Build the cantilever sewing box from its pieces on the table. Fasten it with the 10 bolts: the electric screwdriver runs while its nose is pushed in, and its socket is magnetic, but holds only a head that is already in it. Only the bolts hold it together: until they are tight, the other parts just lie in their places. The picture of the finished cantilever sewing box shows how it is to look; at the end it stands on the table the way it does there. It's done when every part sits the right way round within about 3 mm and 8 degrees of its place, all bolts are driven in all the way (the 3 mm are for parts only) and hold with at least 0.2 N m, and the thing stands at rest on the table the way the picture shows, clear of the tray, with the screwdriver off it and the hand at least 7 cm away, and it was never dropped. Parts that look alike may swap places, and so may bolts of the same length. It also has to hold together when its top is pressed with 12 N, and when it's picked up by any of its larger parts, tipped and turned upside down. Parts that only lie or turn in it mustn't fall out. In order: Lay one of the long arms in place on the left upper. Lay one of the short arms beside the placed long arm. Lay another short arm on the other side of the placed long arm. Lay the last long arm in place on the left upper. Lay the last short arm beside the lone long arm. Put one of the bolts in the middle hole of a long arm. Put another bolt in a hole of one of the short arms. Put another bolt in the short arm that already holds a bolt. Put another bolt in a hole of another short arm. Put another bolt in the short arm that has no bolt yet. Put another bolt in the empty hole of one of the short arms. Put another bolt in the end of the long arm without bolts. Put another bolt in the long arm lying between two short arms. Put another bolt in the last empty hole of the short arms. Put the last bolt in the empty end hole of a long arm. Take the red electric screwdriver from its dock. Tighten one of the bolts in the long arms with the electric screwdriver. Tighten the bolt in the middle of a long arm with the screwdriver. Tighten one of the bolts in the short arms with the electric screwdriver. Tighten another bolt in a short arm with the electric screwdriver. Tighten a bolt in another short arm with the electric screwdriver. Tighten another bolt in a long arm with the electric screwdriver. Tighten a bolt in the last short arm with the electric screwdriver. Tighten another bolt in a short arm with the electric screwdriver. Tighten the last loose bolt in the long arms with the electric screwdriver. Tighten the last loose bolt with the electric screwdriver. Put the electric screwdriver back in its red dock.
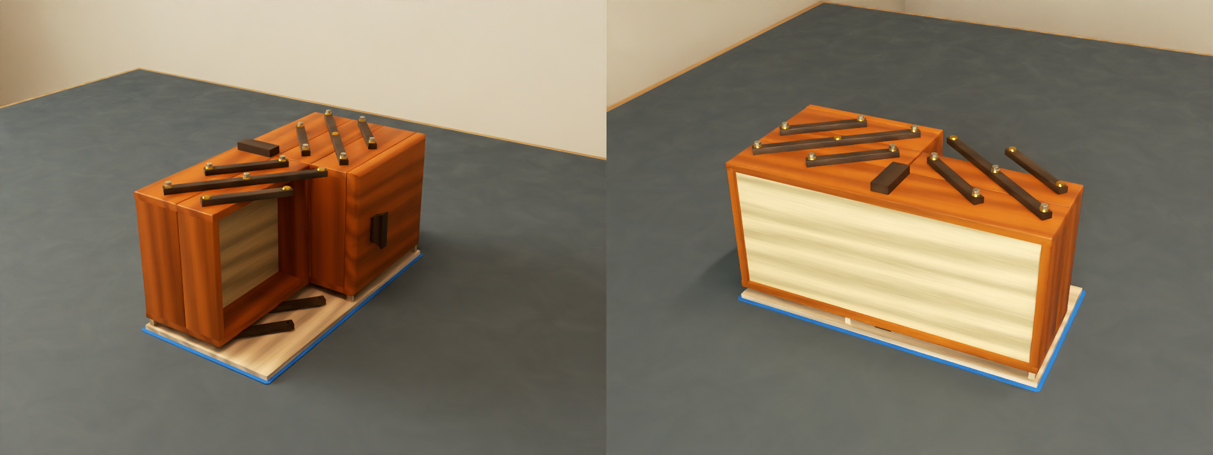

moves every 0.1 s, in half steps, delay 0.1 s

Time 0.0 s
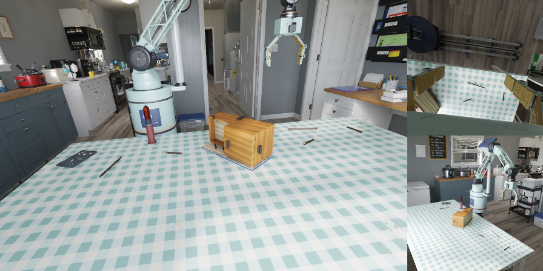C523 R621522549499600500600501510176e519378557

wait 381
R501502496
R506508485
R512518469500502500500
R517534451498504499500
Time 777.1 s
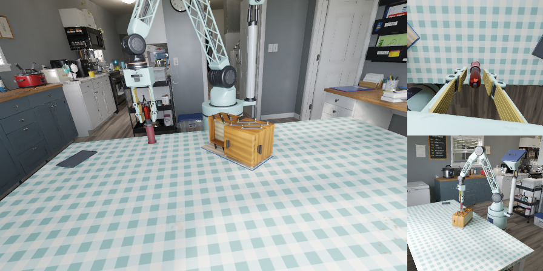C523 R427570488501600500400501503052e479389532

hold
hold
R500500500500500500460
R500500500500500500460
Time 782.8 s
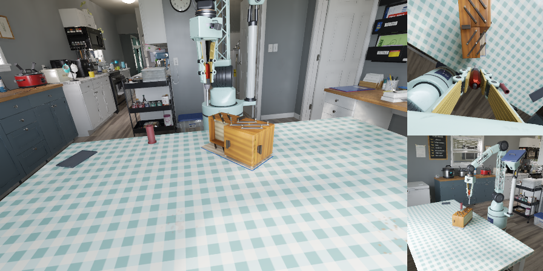C523 R511524483496600500416497445027e533373578

R547520496500490493500
R522526496
R507522500
R503514500
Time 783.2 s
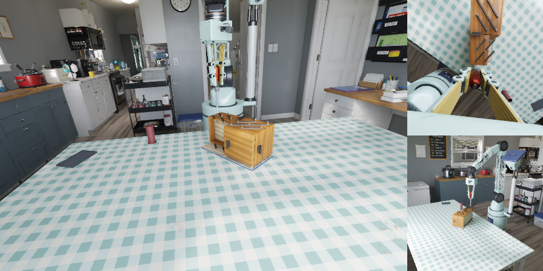C523 R518529482500600500419500442027e533373575

R500504500
R500500500500500500500
hold
hold
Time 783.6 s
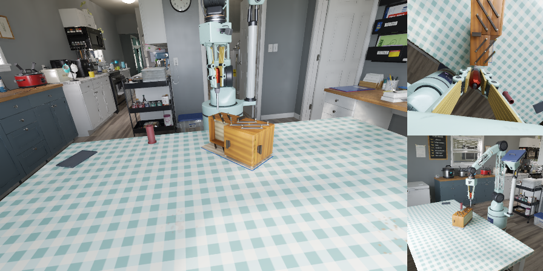C523 R518530482500600500419500442027e533373575

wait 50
R505500496
R509502491
R510502490
R509502491
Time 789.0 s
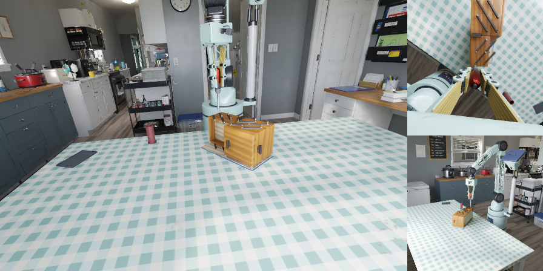C523 R519530481499600501419500442027e532373573

hold
hold
R500498500498500499500
hold
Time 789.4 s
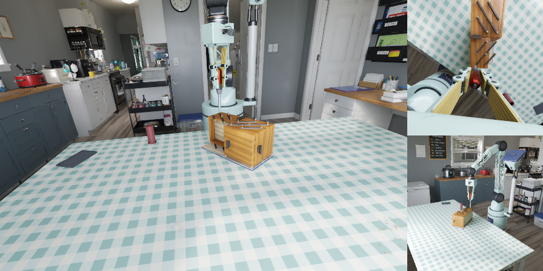C523 R520530480500600500419500442027e532373573

R500498500
hold
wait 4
R497498500
hold
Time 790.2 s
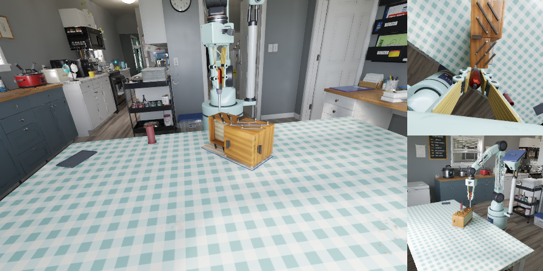C523 R520530480500600500419500442027e532373573

hold
hold
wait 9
R500502500
R500504500
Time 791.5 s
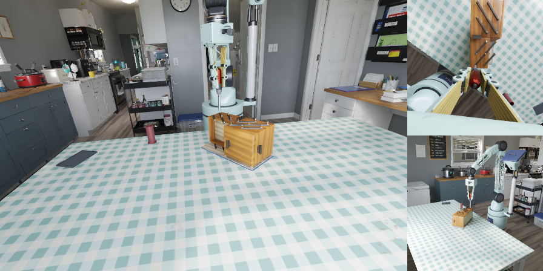C523 R519531480500600500419500442027e532373573

R500504500
R500504500
R499502502
R499504502
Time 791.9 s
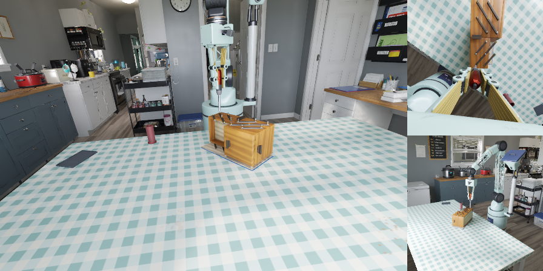C523 R519531480500600500419500442027e532373572

R499506502
R500508500
hold
R500506500
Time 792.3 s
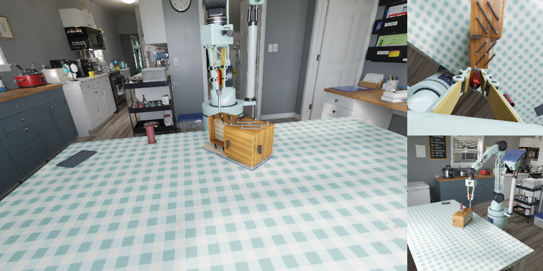C523 R519532480501600500419500442027e532373571

R500508500
hold
hold
hold
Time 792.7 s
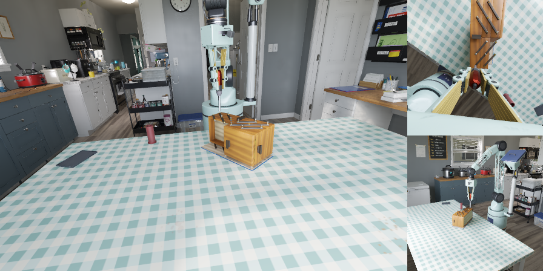C523 R519532480500600500419500442027e532373571

hold
hold
hold
hold
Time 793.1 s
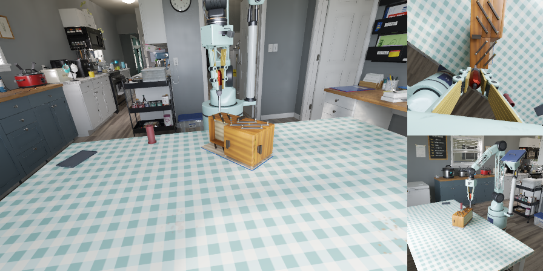C523 R519532480500600500419500442027e532373571

hold
hold
hold
hold
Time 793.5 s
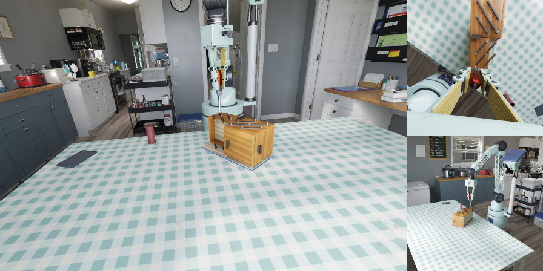C523 R519532480500600500419500442027e532373571

R500506500
hold
hold
hold
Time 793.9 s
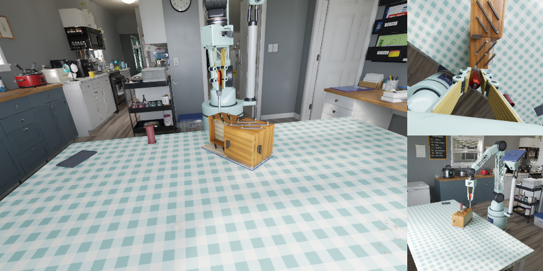C523 R520532480500600500419500442027e532373571

hold
hold
R500506500
hold
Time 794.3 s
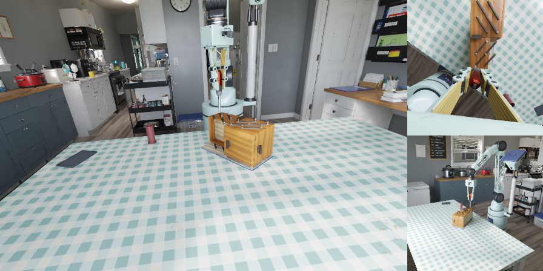C523 R520532480500600500419500442027e532373571

R500506500
hold
R500506500
hold
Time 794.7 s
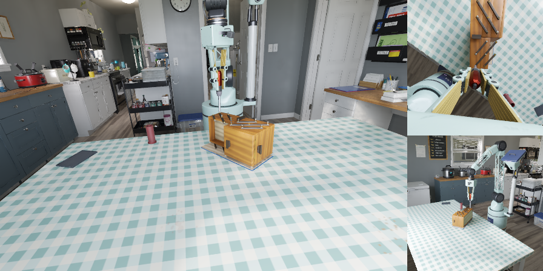C523 R520533480500600500419500442027e532373570

hold
R499506502
hold
hold
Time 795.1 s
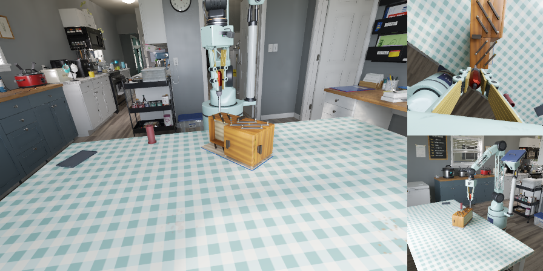C523 R519533480501600500419500442027e532373571

R500506500
hold
hold
hold
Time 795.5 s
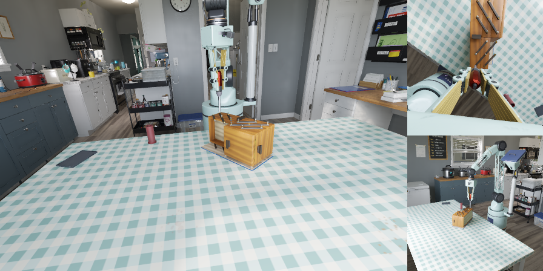C523 R519533480500600500419500442027e532373570

R500506500
hold
hold
hold
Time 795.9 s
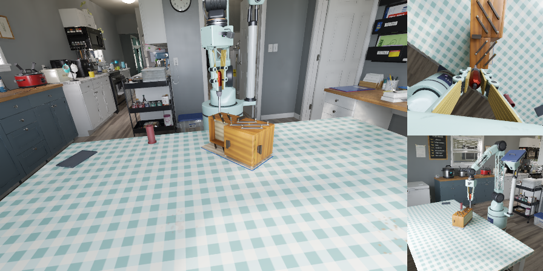C523 R519533480500600500419500442027e532373570

hold
R500506500
hold
hold
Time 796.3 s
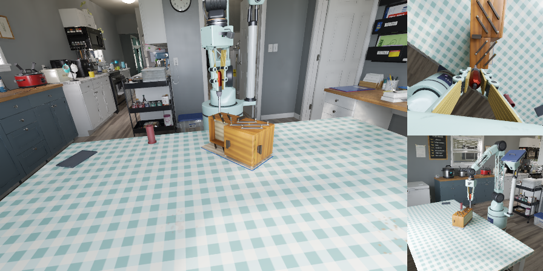C523 R519533480500600500419500442027e532373570

R500506500
hold
hold
R500506500
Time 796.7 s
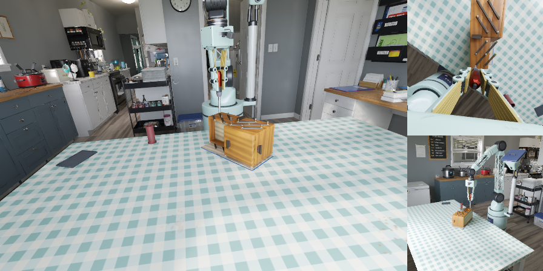C523 R519533480500600500419500441027e532373570

hold
hold
R499506502
hold
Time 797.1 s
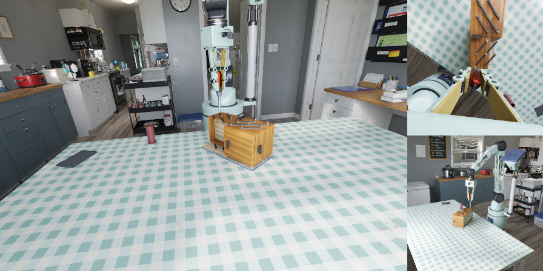C523 R519533480500600500419500442027e532373570

hold
hold
hold
hold
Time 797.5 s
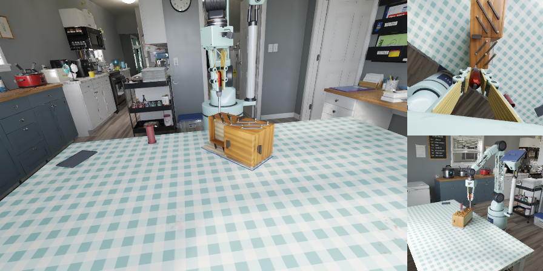C523 R519533480500600500419500442027e532373570

hold
hold
hold
hold
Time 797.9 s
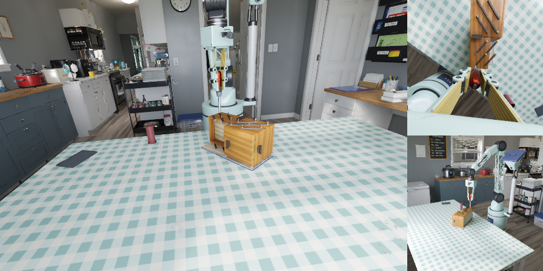C523 R519533480501600500419500442027e532373570

hold
hold
hold
hold
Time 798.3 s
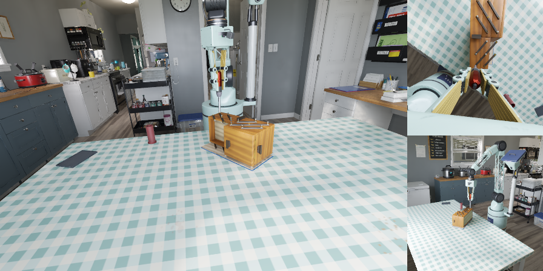C523 R519533480500600500419500442027e532373570

hold
hold
hold
hold
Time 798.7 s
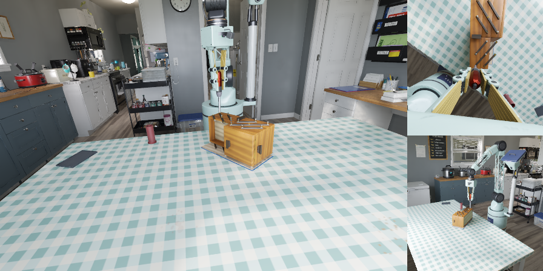C523 R519533480500600500419500442027e532373570

hold
hold
hold
hold
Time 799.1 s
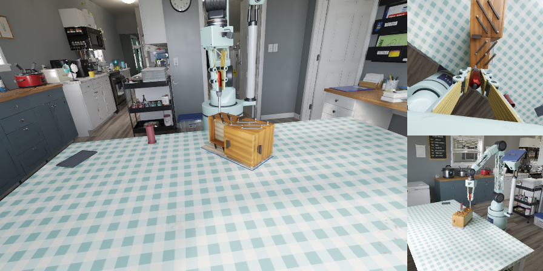C523 R519533480500600500419500442027e532373570

hold
hold
hold
hold
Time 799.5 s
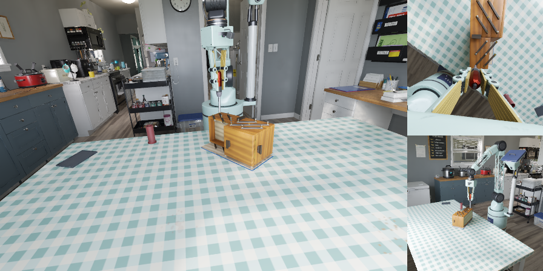C523 R519533480500600500419500442027e532373570

hold
hold
hold
hold
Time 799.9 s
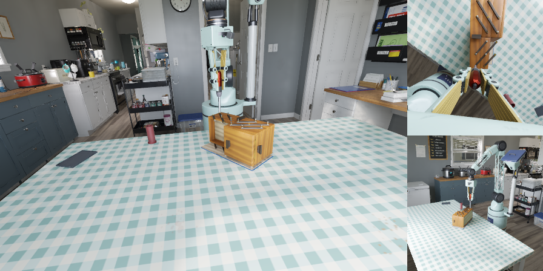C523 R519533480500600500419500442027e532373570

hold
hold
hold
hold
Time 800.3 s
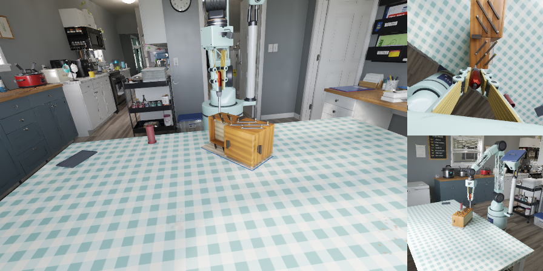C523 R519533480500600500419500442027e532373570

hold
hold
hold
hold
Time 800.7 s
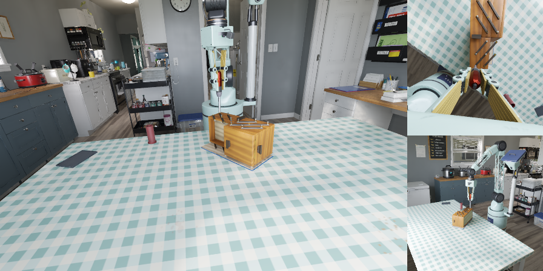C523 R519533480500600500419500442027e532373570

hold
hold
hold
hold
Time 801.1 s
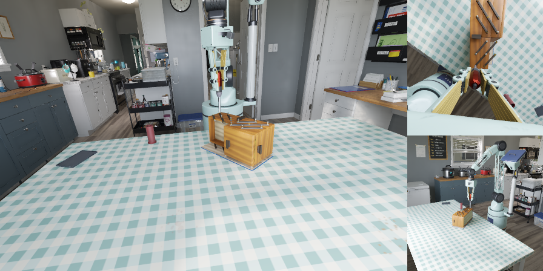C523 R519533480500600500419500442027e532373570

hold
hold
hold
R500502500
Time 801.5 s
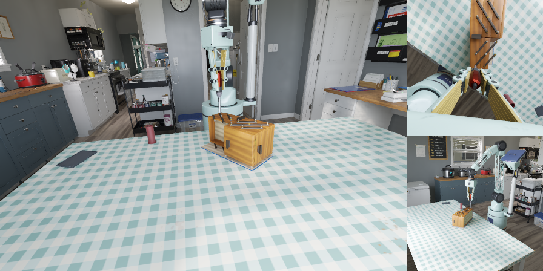C523 R519533480500600500419500442027e532373570

R500496500
R500490500
R500484497
R500474490
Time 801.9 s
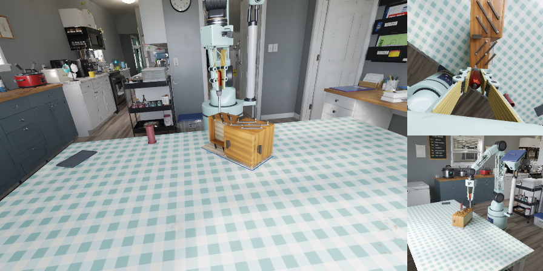C523 R519531480500600500419500442027e532373572

R500480473
R497492449501500498500
R495500438
R494502442501500498500
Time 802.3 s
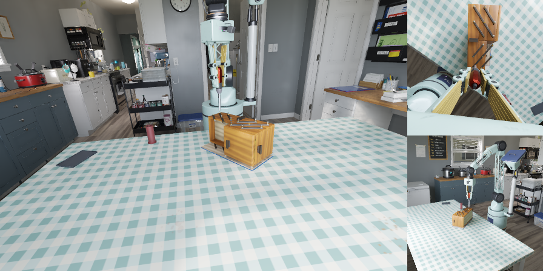C523 R519529470501600501419501442027e531373564

R497504459
R498506479
R500504493
hold
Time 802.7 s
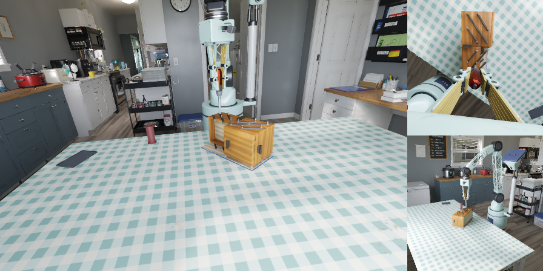C523 R518530464501600501419502442027e530374557

R500498500
hold
hold
hold
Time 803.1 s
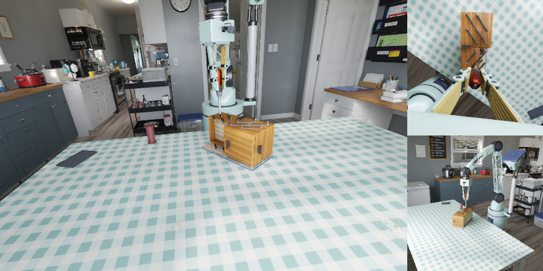C523 R518530464501600501419501442027e530374558

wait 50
R501498498
R505500493
R505500489
R506500487
R505500489
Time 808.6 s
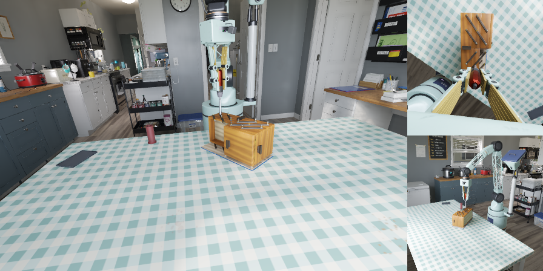C523 R519530463501600501419501442027e530374555

R505504493
R501506498
R499506502
R499504502
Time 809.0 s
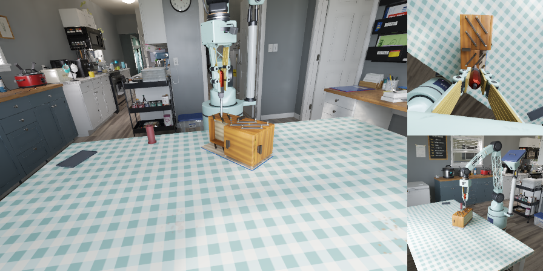C523 R520531462501600501419501442027e530374554

R500504500
R500506500
hold
R498506499
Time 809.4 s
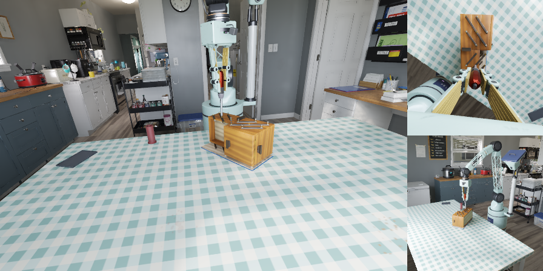C523 R520532462501600501419502442027e530374554

R500506500
R499508502
hold
R499506502
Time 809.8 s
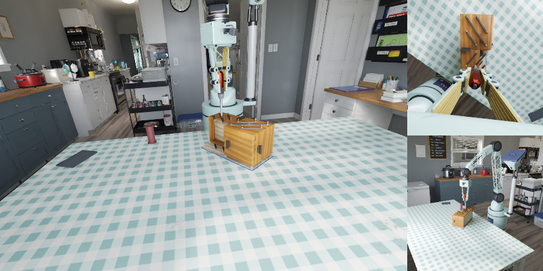C523 R520532462502600500419501442027e530374554

R500506500500500500500
hold
hold
hold
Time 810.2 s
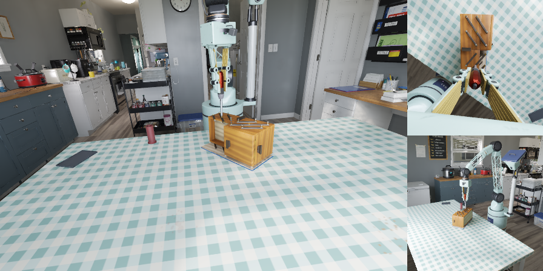C523 R520532462502600501419502442027e530374554

hold
hold
hold
hold
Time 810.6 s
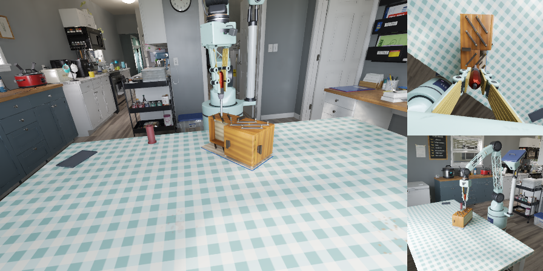C523 R520532462502600501419502442027e530374554

hold
hold
R500506500
hold
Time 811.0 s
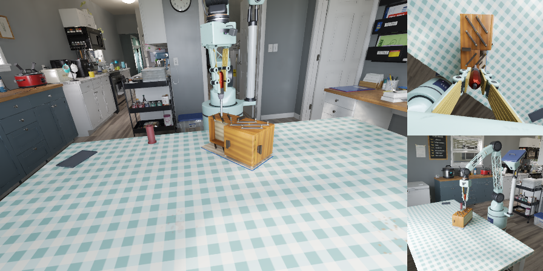C523 R520532462502600501419502442027e530374554

hold
R499506502
hold
R500506500
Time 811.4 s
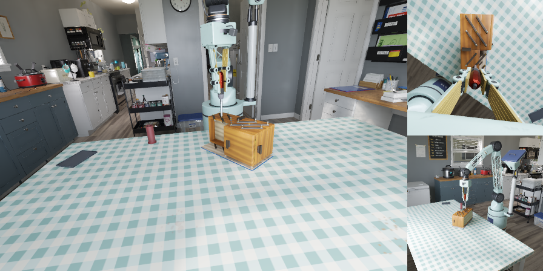C523 R520532462502600500419502442027e530374554

hold
hold
hold
hold
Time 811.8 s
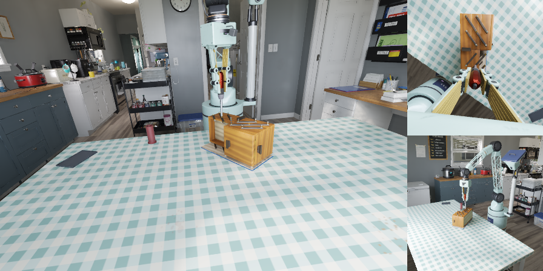C523 R520532462502600501419502442027e530374554

R500506500
hold
hold
R499506502
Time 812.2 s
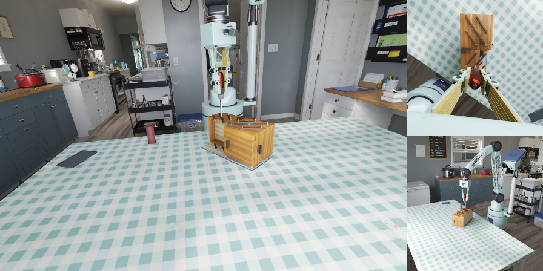C523 R520533462502600501419502442027e530374553

hold
R500506500
hold
hold
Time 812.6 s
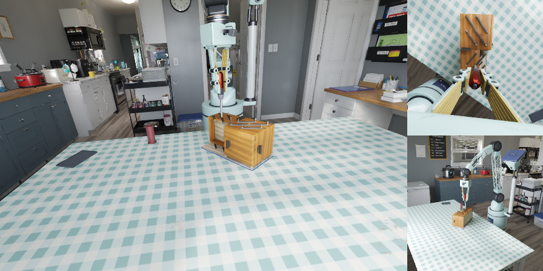C523 R520533462502600501419502442027e530374553

hold
hold
R500506500
hold
